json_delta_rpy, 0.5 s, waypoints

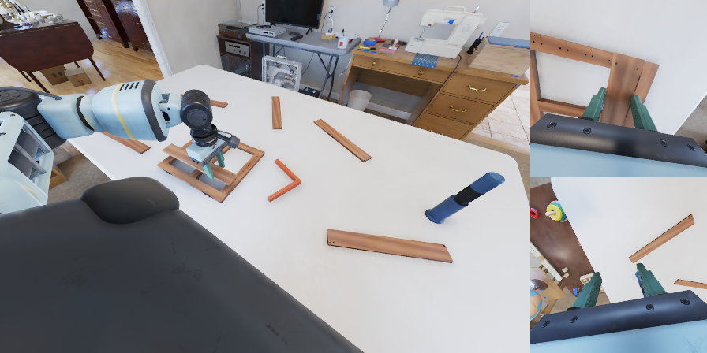R 415 -310 1049, 21 0 -98, 0 100 0, 62. L 422 397 825, 0 0 -100, -100 -7 0, 44. Base. Head 35 50. Camera 195 44 1251, 53 37 -77, 57 -82 0

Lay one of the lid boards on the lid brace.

{"right": {"position": {"x": -0.4, "y": 0.1, "z": 0.2}}, "left": {"position": {"x": -0.2, "y": 1.0, "z": -10.6}, "rotation": {"roll": 0.2, "pitch": -0.2, "yaw": 0.1}, "grip": 0.35}, "base": {"forward": 0.2, "left": -0.7, "turn_left": 0.0}}
